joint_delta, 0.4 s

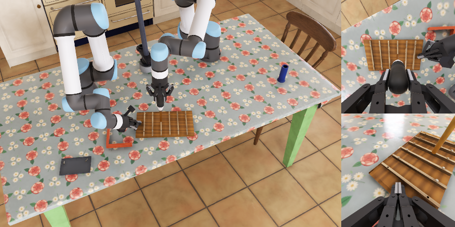R joints -17 16 132 113 50 44, 438 -238 792, -21 74 -64, 96 28 0, 0. L joints 40 27 75 103 89 16, 498 -123 985, 1 -3 -100, -40 -92 2, 36. Camera 1603 -565 2151, -62 28 -73, 42 91 -1

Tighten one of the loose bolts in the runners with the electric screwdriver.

R502505503511500503500 L490553440496499491491
